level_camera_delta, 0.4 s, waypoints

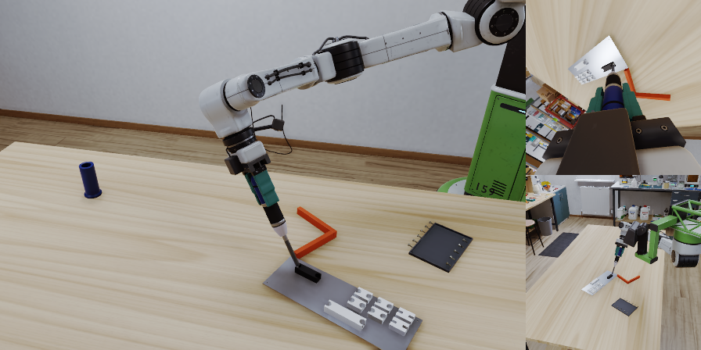R 7 555 797, 41 86 -31, -40 47 79, 33. Base. Camera 721, 0 53 85, 100 0 0

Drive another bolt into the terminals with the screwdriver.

R537490538491504485482 B500500500
